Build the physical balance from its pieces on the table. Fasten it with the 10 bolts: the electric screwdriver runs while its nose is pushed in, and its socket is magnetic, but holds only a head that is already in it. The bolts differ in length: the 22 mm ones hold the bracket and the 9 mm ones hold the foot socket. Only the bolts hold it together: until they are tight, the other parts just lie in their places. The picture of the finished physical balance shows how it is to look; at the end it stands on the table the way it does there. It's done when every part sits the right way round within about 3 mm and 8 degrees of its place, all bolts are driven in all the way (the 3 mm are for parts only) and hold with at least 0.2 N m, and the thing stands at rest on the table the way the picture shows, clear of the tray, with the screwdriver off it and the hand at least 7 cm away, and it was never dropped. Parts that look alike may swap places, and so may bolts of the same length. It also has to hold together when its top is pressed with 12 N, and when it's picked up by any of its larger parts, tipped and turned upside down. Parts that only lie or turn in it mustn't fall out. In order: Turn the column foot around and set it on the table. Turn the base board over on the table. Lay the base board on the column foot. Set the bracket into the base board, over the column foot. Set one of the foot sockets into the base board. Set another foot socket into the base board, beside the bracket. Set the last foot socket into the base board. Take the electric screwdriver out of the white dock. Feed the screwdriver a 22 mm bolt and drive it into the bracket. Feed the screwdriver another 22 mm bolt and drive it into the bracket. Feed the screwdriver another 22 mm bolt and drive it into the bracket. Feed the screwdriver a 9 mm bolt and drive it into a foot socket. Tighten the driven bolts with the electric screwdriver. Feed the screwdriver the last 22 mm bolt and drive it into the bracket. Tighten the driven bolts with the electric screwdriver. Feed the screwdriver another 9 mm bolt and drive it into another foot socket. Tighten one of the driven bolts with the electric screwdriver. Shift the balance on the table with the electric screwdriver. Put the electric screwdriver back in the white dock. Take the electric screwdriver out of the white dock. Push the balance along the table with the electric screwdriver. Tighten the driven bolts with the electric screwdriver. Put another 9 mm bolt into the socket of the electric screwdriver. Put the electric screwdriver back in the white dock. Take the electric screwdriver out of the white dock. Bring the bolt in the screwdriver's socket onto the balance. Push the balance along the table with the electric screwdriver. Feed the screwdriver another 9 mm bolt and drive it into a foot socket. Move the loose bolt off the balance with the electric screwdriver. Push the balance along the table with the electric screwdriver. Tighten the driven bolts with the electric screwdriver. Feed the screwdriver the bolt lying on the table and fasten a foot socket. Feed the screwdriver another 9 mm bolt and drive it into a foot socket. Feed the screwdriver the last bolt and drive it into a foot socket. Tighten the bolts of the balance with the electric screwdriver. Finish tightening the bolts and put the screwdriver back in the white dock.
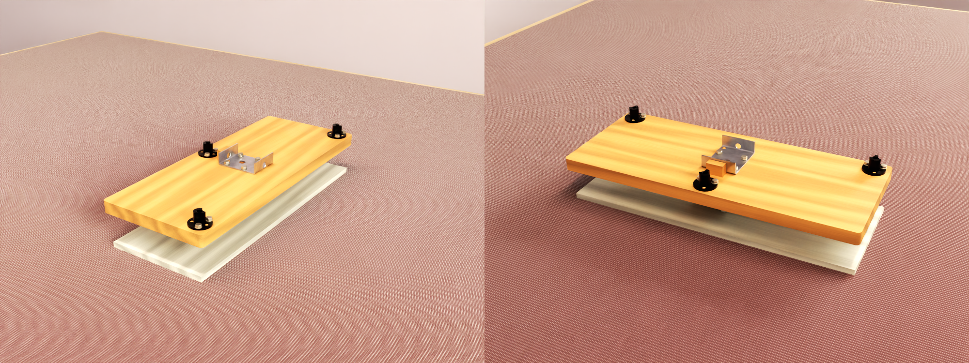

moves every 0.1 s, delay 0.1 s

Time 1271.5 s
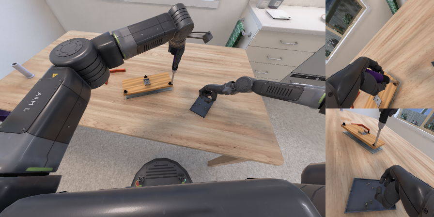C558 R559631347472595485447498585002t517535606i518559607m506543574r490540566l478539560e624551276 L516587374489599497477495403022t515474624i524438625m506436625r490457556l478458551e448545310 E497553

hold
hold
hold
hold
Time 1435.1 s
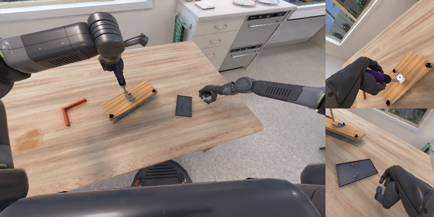C558 R559633348472595485447498585002t517535606i518559607m506543574r490540566l478539560e624553277 L451585344492599491548496413023t515474624i523435625m506436625r490457556l478458551e394542295 E497553

hold
hold
hold
hold
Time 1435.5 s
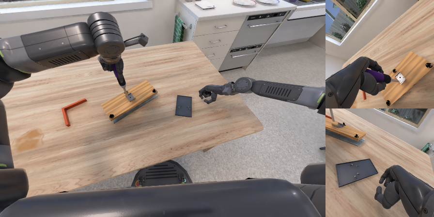C558 R559633348472595485447498585002t517535606i518559607m506543574r490540566l478539560e624553277 L451585344492599491548496413023t515474624i523435625m506436625r490457556l478458551e394542295 E497553

hold
hold
hold
hold
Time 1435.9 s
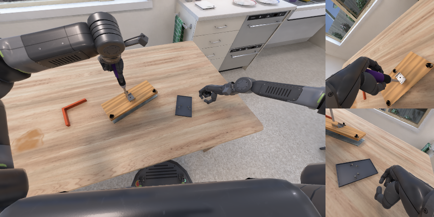C558 R559633348472595485447498585002t517535606i518559607m506543574r490540566l478539560e624553277 L451585344492599491548496413023t515474624i523435625m506436625r490457556l478458551e394542295 E497553

hold
hold
hold
hold
